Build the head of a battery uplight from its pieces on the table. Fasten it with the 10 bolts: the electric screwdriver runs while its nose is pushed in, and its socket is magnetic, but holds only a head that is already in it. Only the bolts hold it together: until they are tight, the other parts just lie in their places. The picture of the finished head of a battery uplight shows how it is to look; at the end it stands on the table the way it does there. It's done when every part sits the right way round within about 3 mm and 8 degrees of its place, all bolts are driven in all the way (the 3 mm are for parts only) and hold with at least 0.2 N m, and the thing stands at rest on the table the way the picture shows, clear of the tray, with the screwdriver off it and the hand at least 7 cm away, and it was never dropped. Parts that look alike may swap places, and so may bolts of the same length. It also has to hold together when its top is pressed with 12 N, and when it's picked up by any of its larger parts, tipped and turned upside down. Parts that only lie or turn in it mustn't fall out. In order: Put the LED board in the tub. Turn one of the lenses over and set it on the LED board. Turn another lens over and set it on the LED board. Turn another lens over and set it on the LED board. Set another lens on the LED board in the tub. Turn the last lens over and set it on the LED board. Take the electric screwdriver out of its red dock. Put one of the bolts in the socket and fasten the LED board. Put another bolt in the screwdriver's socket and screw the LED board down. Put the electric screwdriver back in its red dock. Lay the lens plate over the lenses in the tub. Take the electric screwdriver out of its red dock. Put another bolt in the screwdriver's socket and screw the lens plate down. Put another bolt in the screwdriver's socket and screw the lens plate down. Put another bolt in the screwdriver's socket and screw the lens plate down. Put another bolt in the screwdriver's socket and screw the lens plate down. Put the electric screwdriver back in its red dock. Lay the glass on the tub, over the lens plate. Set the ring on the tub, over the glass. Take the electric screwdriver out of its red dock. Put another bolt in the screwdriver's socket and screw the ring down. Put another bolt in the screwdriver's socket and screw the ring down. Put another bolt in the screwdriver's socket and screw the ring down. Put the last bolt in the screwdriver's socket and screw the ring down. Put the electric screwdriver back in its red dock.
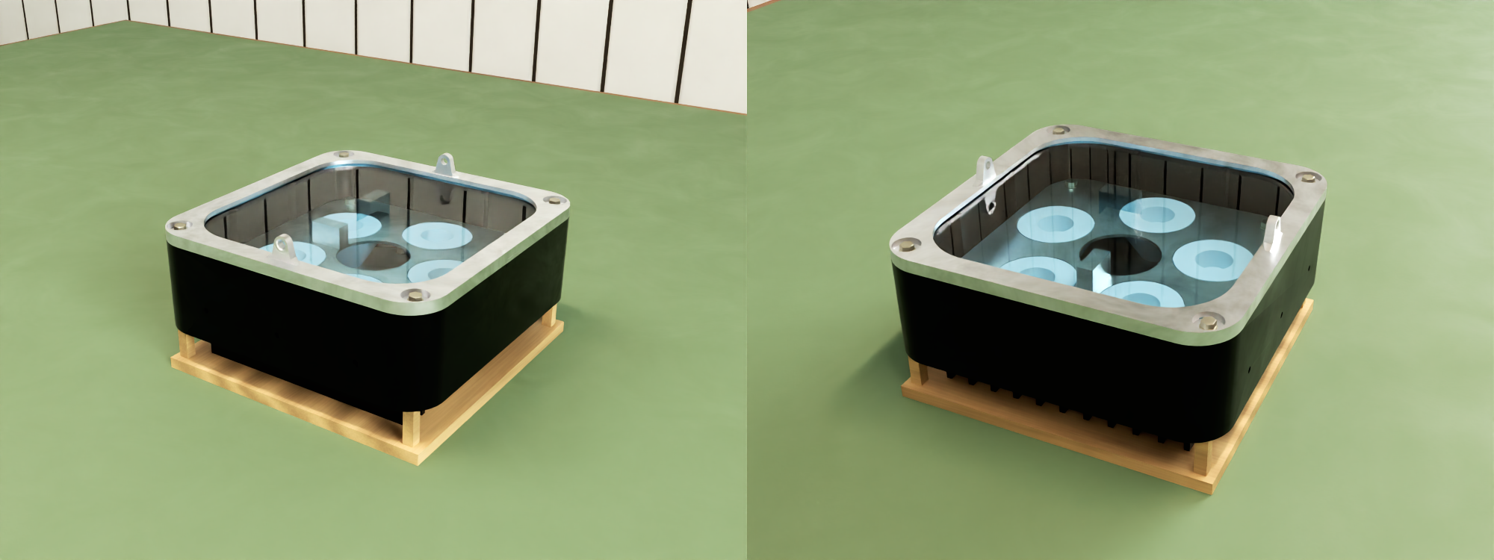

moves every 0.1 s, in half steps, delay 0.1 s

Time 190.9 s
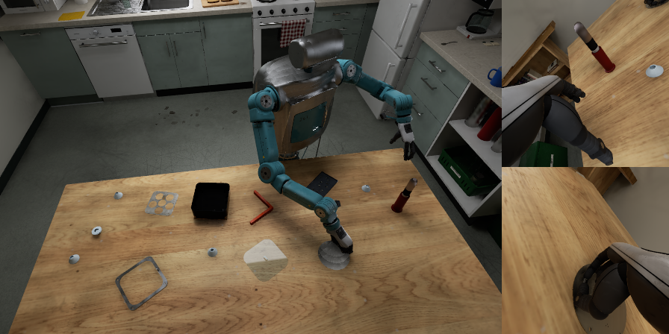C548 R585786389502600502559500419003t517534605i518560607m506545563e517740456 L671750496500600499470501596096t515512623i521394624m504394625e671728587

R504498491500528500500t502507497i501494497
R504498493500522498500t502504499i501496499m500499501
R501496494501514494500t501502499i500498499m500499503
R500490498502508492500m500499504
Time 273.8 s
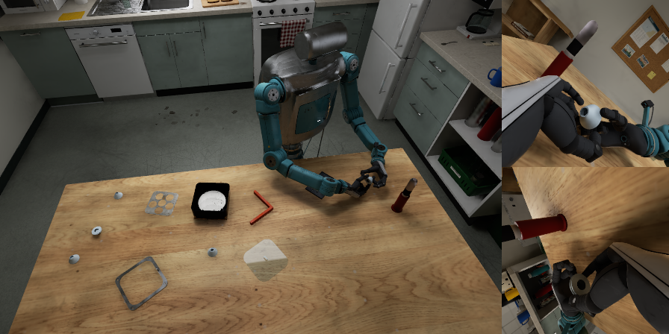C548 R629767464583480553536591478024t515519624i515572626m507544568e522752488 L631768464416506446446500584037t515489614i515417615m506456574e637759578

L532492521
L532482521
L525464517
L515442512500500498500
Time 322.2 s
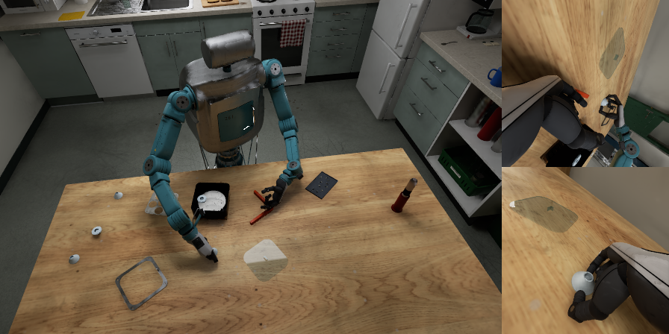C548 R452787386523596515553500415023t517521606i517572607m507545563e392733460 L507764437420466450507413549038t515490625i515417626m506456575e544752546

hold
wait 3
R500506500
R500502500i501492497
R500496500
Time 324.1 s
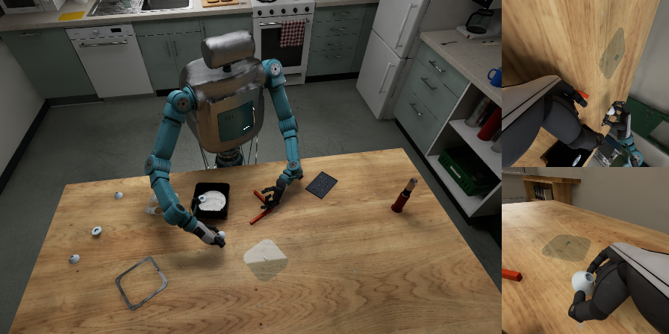C548 R462772399554577534553500415022t517521607i517571607m507545563e390737465 L507764437420466450507413549038t515490625i515417626m506456575e543752546

R532482543524500463500 L473498483
R532482543524500465500 L459498473
R534482546522500464500 L452498469
R536482546522500464500 L452498471
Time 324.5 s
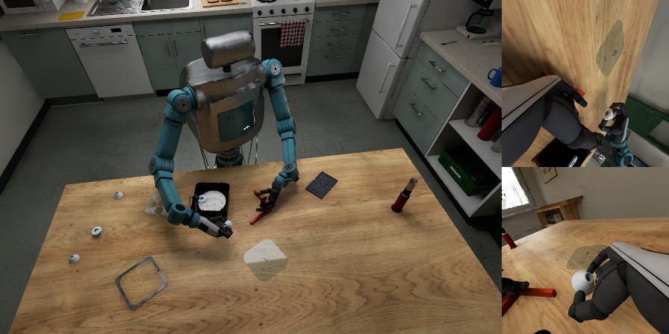C548 R471767409572553545553500415022t517521607i517571607m507545563e391743471 L501764433420466450507413549038t515490625i515417626m506456575e540751543

R536484544521500466500 L459498475e487486472
R533484539521498468500 L466498479e498484475
R526488534517498473500 L471498482e500484477
R520492526513500481500 L473500483
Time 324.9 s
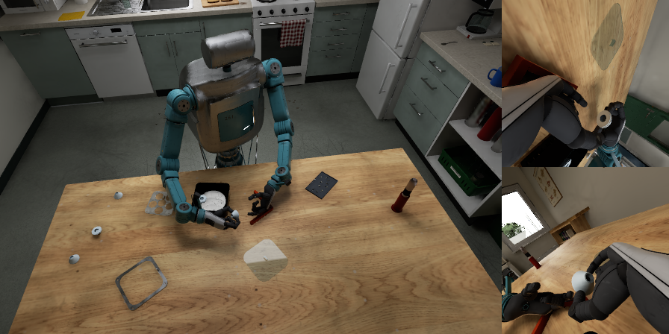C548 R478763418582526551553499415022t517521607i517571607m507545563e396750478 L492763427420466450507413549038t515490625i515417626m506456575e537748537

R512494518507500487500 L480500489e500488484
R508498510504500493500 L489500493
hold
hold
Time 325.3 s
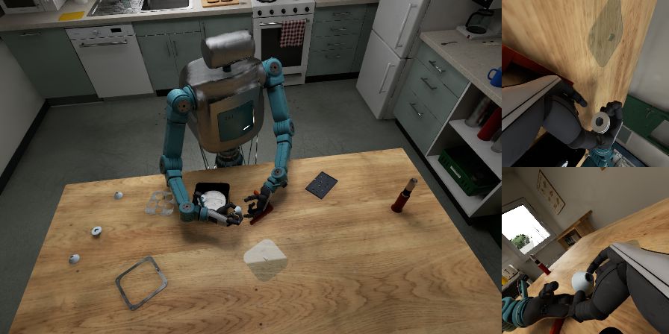C548 R481761421584517552553499415022t517521607i517571607m507545563e398753481 L488763425420466450507413549038t515490625i515417626m506456575e536745533

hold
hold
Rt500509498
hold
hold
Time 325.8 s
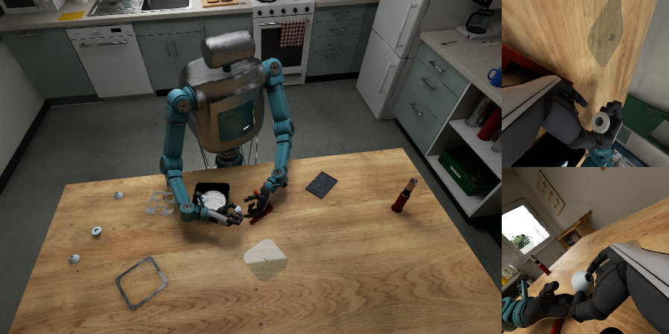C548 R481761421584517552553499415022t516521607i517571607m507545563e398753481 L488763425420466450507413549038t515490625i515417626m506456575e536745533

hold
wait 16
L498500500
L495500497500502498500
L490498491500504498500e504488485
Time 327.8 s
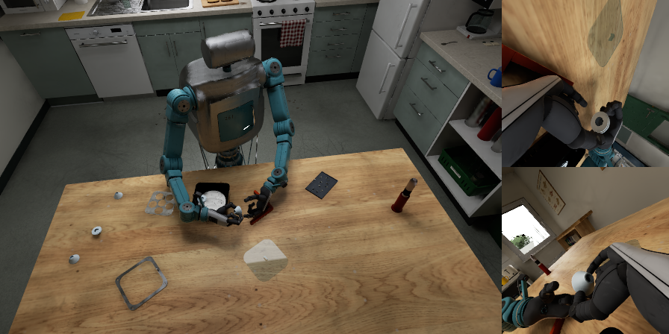C548 R481761421584517552553499415022t516521607i517571607m507545563e398753481 L488763425420466450507413549038t515490625i515417626m506456575e536745533

L483494487501504496500
L479492484501504496500e500478475
L477490486
L481492487e494484482
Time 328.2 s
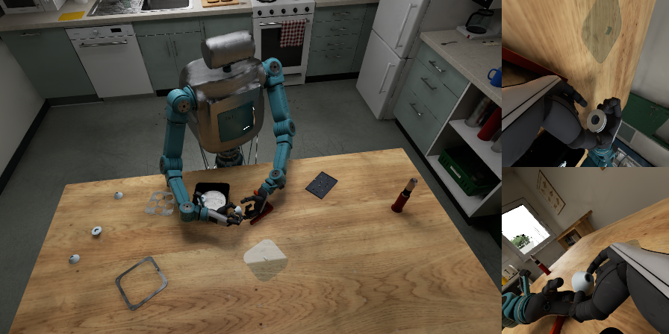C548 R481761421584517552553499415022t516521607i517571607m507545563e398753481 L484762422418468452506412548038t515490625i515417626m506456575e536742529

L486494490
Rt501509497 L491496494
hold
hold
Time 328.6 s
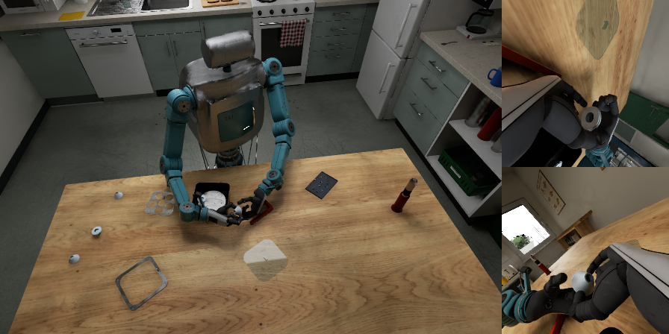C548 R481761421584517552553499415022t516521607i517571607m507545563e398753481 L481761421418468452506412548038t515490625i515417626m506456575e535740526

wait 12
Lt500498500i500501500
L500500498t500495500i500505500e505494495
Lt500495500
Lt500499500i500501500
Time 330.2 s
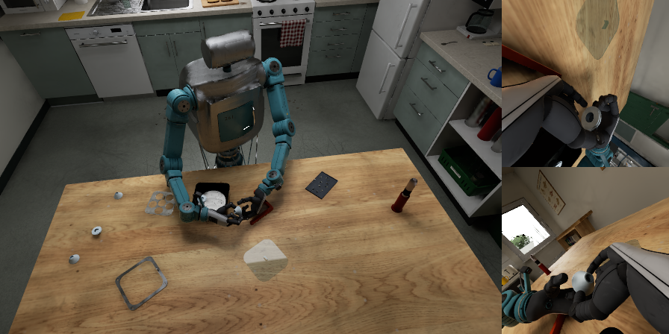C548 R481761421584517552553499415022t516521607i517571607m507545563e398753481 L481761421418468452506412548035t515488625i515418626m506456575e535739526

Lt500496500i500503500m500500498
Li500503500m500500497
Lt500496500i500504500m500500497
Lt500496499i500504499m500500497
Lt500496499i500504499m500500497
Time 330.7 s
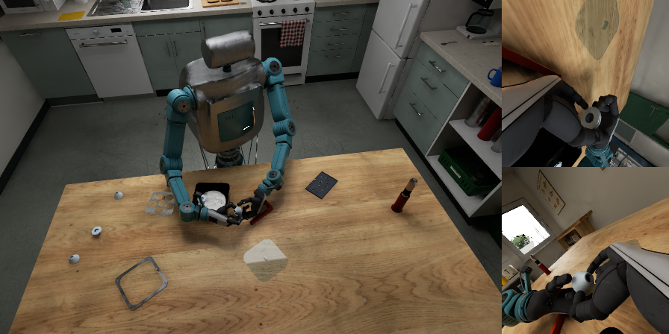C548 R481761421584517552553499415022t516521607i517571607m507545563e398753481 L481761420418468452506412548027t515482625i515424626m506456572e536739526

Lt500496500i500503500m500500497
hold
Li500503500
Lt500495499i500504499
Ri501493498
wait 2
Li501504500
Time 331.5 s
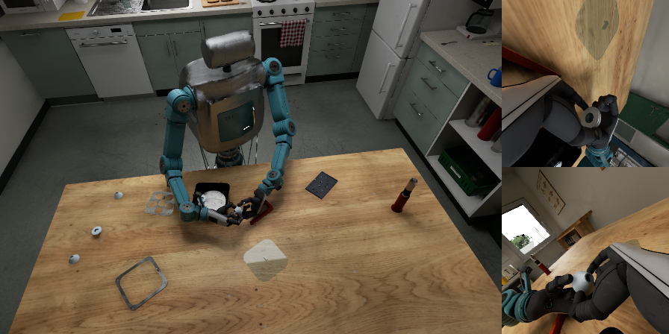C548 R481761421584517552553499415022t516521607i517571607m507545563e398753481 L481761420418468452506412548023t515480624i515427625m506456568e536739526

hold
hold
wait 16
Rt500505498i500496499
Rt499500500i500499500
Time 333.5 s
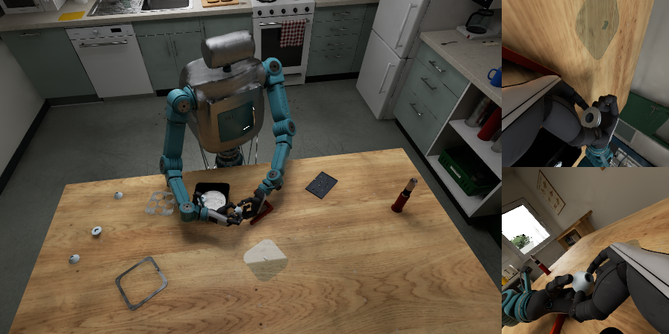C548 R481761421584517552553499415022t516521607i517571607m507545563e398753481 L481761420418468452506412548023t515480624i515427625m506456568e536739526

Rt500499500i500501500
Rt500498500i500502500
Rt500497500i500503500 Lt501495500
Rt500497500i500503500
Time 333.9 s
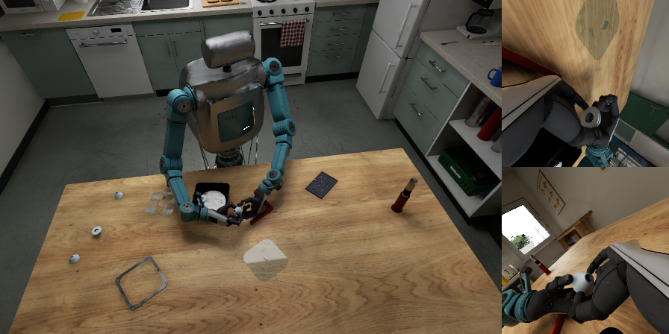C548 R481761421584517552553499415024t516520607i517573607m507545563e398753481 L481761421418468452506412548023t515480624i515427625m506456568e536739526

Rt499492505i499508506m500499504
Rt499492506i498508508m500499506
Rt499495505m500500506
Rt500498502m500500506 Lt500496499
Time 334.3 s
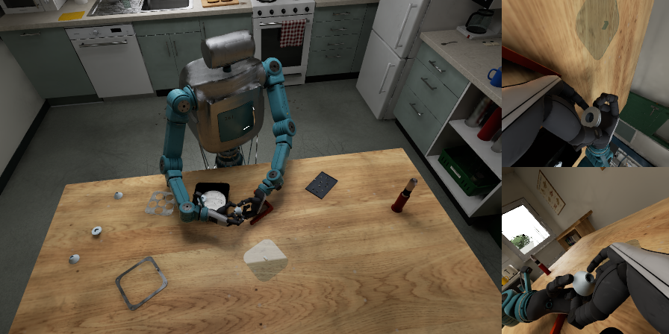C548 R481761421584517552553499415036t515512612i515582614m507544567e398753481 L481761420418468452506412548023t515480625i515427625m506456568e536739526

Rt500499501m500500505
Ri500501500m500500502
Rm499500503
hold
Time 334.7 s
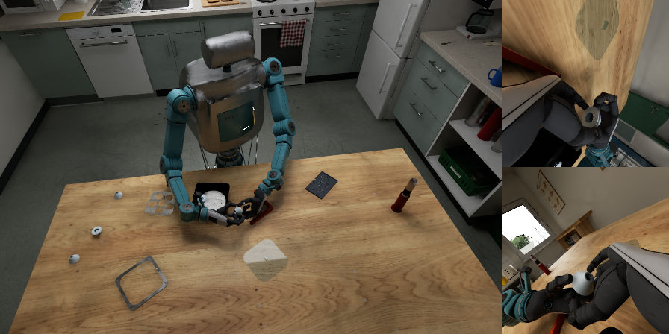C548 R481761421584517552553499415038t515510614i515583615m507544572e398753481 L481761420418468452506412548023t515480624i515427625m506456568e536739526

Rm499500503
hold
Rm500500502
hold
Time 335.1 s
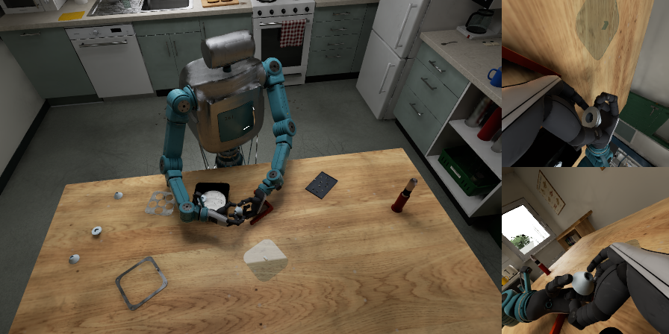C548 R481761421584517552553499415039t515510614i515583615m505544575e398753481 L481761421418468452506412548023t515480624i515427625m506456568e536739526

hold
Rm501500501
R498500500
R493498496m501500500
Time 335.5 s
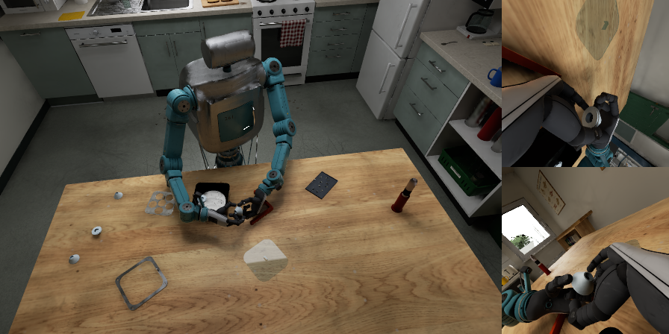C548 R481761421584517552553499415039t515510614i515583615m506544575e398753481 L481761421418468452506412548024t515480624i515427625m506456568e536739526

R484496490
R474494481m500500499
R469490477
R468484479
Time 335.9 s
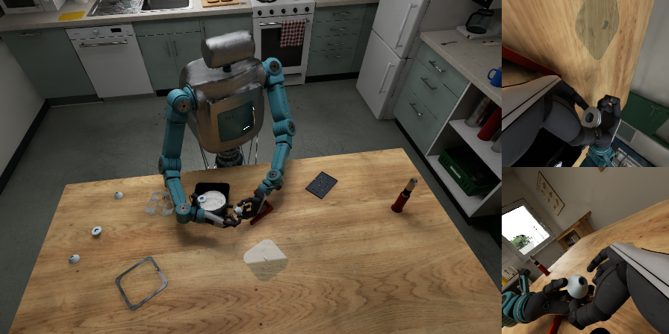C548 R477760418584517552553499415039t515510614i515583615m507544575e397752480 L481761421418468452506412548023t515480624i515427625m506456568e536739526

R473470483
R482448489500500502500
R488438497497498505500
R493444504492496515500
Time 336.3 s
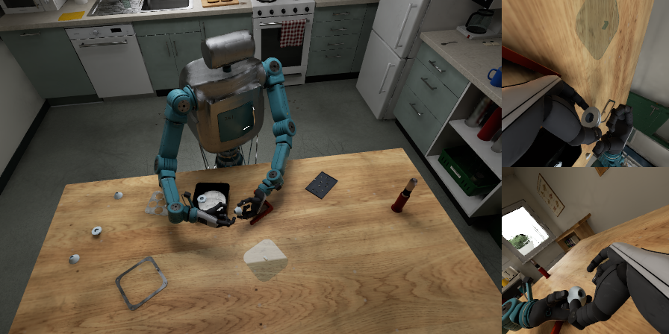C548 R472752415583518552553499415039t515510614i515583615m507544575e393749477 L481761420418468452506412548023t515480624i515427625m506456568e536739526

R492460506483494525500
R489480510476492535500
R487494511471490540500
R486500513469490542500
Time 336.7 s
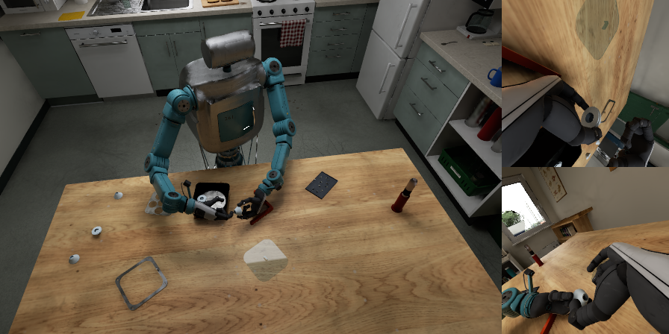C548 R469746417574542552557500418039t515510614i515583615m507544575e385743473 L481761420418468452506412548023t515480624i515427625m506456568e536739526

R486502513466490543500
R488502514466490543500
R488504514466490543500
R488506515464490542500
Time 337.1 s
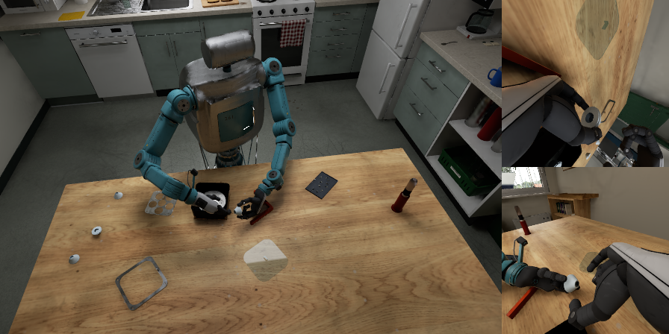C548 R465748420551575542563500423039t515510614i515583615m507544575e378734469 L481761421418468452506412548023t515480624i515427625m506456568e536739526

R488504515463490540500
R488504515463488540500
R490504516463488538500
R491506518464490536500
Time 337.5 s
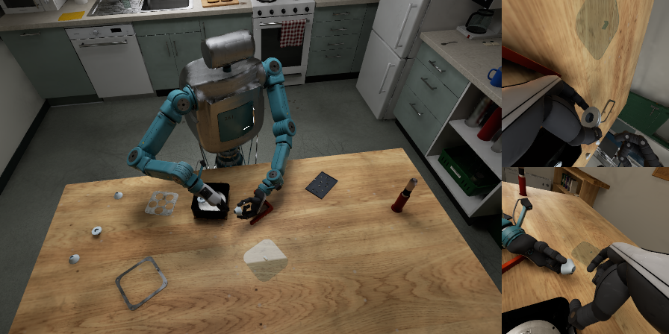C548 R462750422522595521570500428039t515510614i515583615m507544575e375726465 L481761421418468452506412548023t515480624i515427625m506456568e536739526

R492506516470492529500
R493504511478494521500
R497504505486496513500
hold
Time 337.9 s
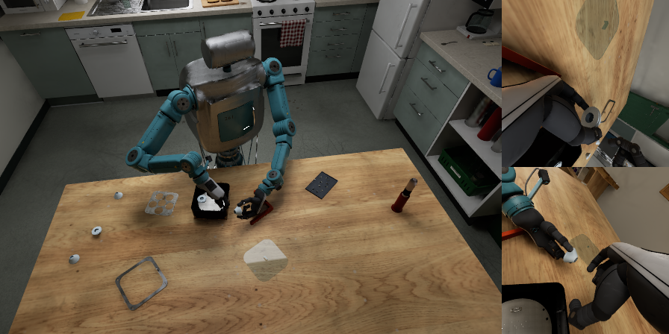C548 R459751424502600501573500432039t515510614i515583615m507544575e375724463 L481761421418468452506412548023t515480624i515427625m506456568e536739526

hold
hold
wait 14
Lt501495499
hold
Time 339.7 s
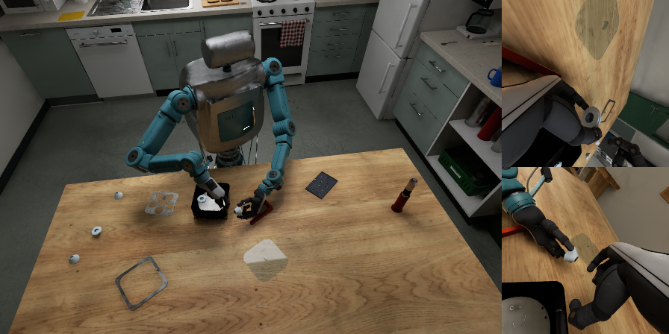C548 R459751424500600500574500432039t515510614i515583615m507544575e376724463 L481761420418468452506412548023t515480624i515427625m506456568e536739526

Lt501496500i500504499
hold
hold
hold
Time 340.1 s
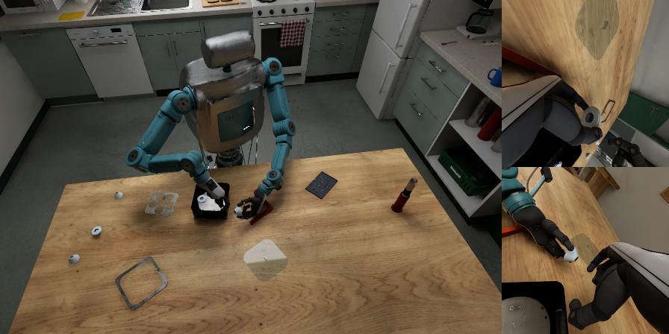C548 R459751424500600500574500432039t515510614i515583615m507544575e376724463 L481761420418468452506412548024t516480625i515427625m506456568e536739526

hold
hold
L500490500e511492497
L500476498t500495499
L500456498e542470490
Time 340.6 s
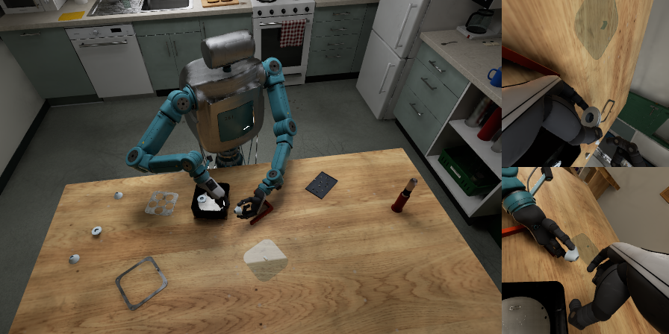C548 R459751424500600500574500432039t515510614i515583615m507544575e375724463 L481759420418468452506412548023t516480625i515427625m506456568e537738525

L499438498
L500442500e547460487
L500456502t500496500
L501476502
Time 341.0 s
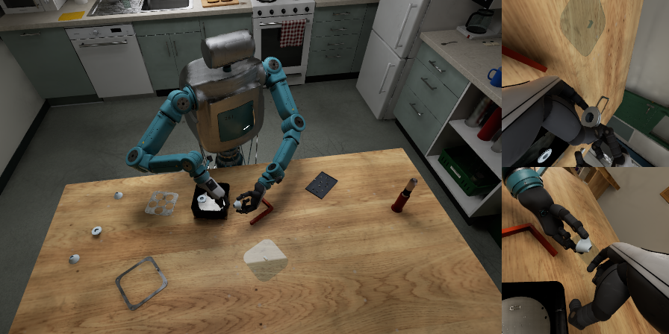C548 R459751424500600500574500432039t515510614i515583615m507544575e376724463 L481748420418468452506412548023t516480624i515426625m506456568e546731523

L500490500498502500500
hold
hold
Lt499496499
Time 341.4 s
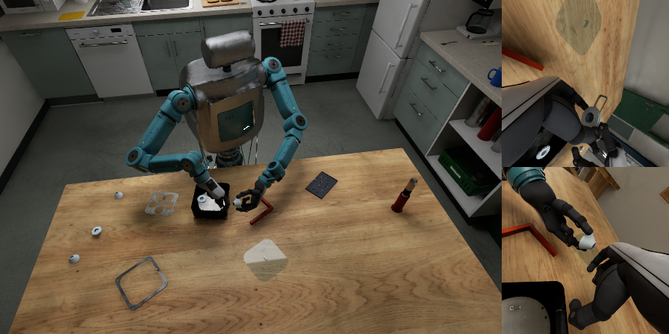C548 R459751424500600500574500432039t515510614i515583615m507544575e376724463 L481746420418468453506413549023t516480625i515427625m506456568e548729522

hold
B500500498
B499498492
B498494483
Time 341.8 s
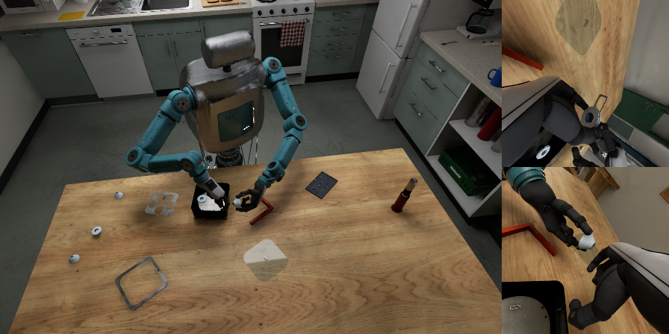C548 R458751424500600500573500432039t515510614i515583615m507544575e375724463 L481746420417468454507413549023t515480624i515427625m506456568e548729522

Lt501496500 B496490472
B495487462
B493485453
B492482445
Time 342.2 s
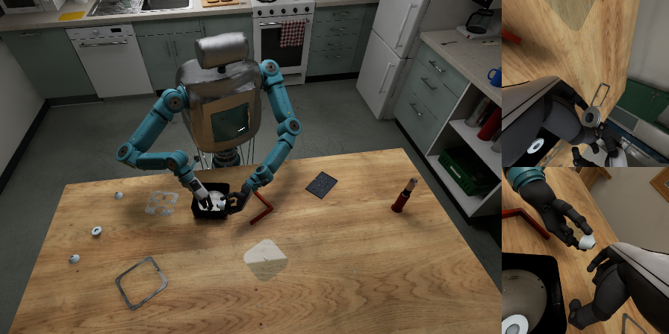C548 R440751424500600500566500425039t515510614i515583615m507544575e363724469 L461746418413468462511413548023t515480625i515427625m506456568e540729514

B491480438
B491478432
B490477428
B489476425
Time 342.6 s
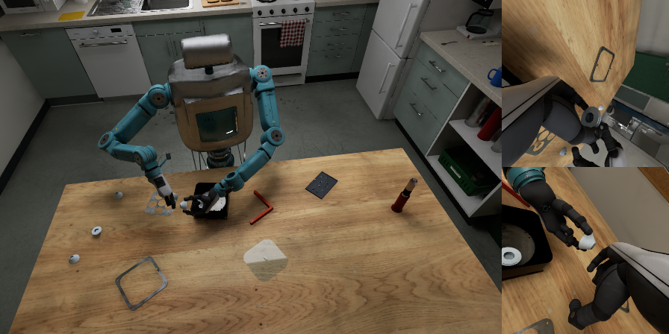C548 R402751429501600500550500413039t515510614i515583615m507544575e337724488 L422746419407468480521413544023t515480625i515427625m506456568e519729499

B488476424
Lt500496499 B489476424
B489476424
L502500500500498498500 B489477427
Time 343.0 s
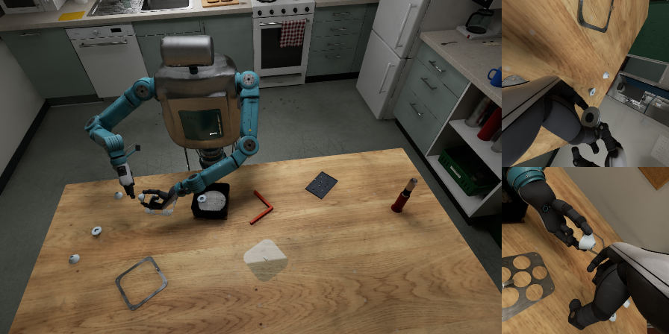C548 R360751445501600500528500404039t515510614i515583615m507544575e311724518 L376746430405468503531413538023t515480625i515427625m506456568e490729485

B490478431
L502500500500500500500 B491479436
B492481443
L500500500 B493484451
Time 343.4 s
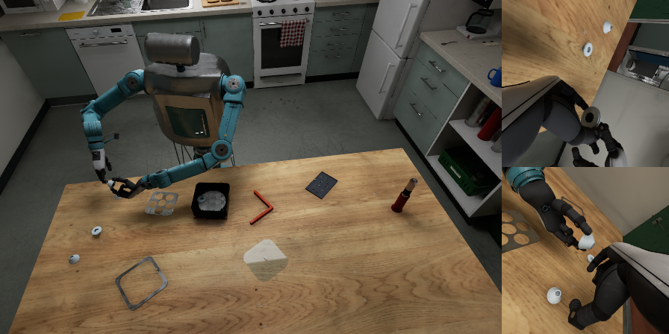C548 R326751467501600500507500400039t515510614i515583615m507544575e293724550 L339746449408469522537413531023t515480624i515427625m506456568e461729478

B495487459
B496490469
B497493479
B499497489
